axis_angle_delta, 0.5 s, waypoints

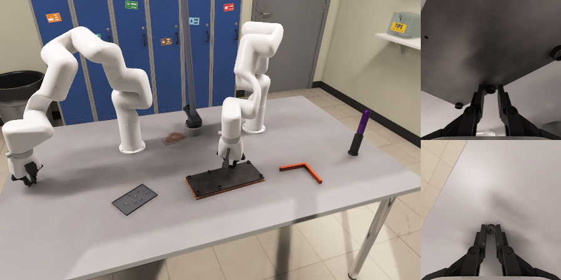R 219 -751 28, -17 -12 -98, -58 82 0, 16. L 368 66 44, -17 12 -98, -57 -82 0, 24. Camera 1318 -363 816, -80 28 -54, 32 95 2

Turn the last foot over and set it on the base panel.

right position: 1.0 3.1 2.3; rotation: 0.99 -0.10 -0.09 4.8; gripper: 0.6
left position: 0.4 0.0 2.6; rotation: -0.99 -0.12 0.08 5.7
